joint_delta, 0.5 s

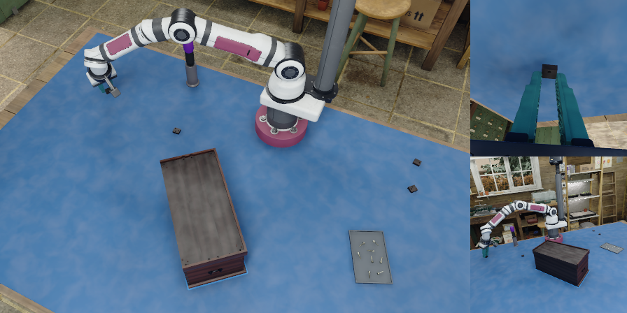R joints 68 63 58 -47 59 57, 134 -579 65, -29 -34 -89, 83 -55 -6, 17. Camera 835 221 1068, -51 -24 -82, -42 91 0

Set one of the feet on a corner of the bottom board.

R494352684655482110483
